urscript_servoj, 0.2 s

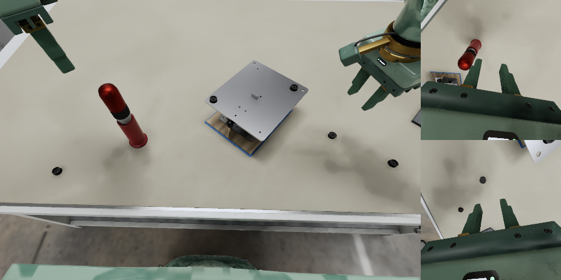R joints 109 60 -89 114 -137 121 -99, 503 -315 136, 8 -17 -98, 93 36 2, 36. L joints 115 55 -77 110 155 -137 -120, 482 265 236, 0 0 -100, 76 65 0, 36. Torso joints 195. Base. Camera 200 2 450, 51 1 -86, 3 -100 0
servoj([1.9044, 1.0473, -1.5566, 1.9916, -2.3964, 2.1175, -1.7287]) # right
rq_move(172) # right
servoj([2.0119, 0.9617, -1.3509, 1.9255, 2.6986, -2.3832, -2.0993]) # left
rq_move(172) # left
set_torso([0.195])
set_base([0.000, 0.000, 0.0000])

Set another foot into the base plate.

servoj([1.9030, 1.1368, -1.5647, 2.0067, -2.4168, 2.2170, -1.5481]) # right
set_base([0.000, 0.000, -0.0001])
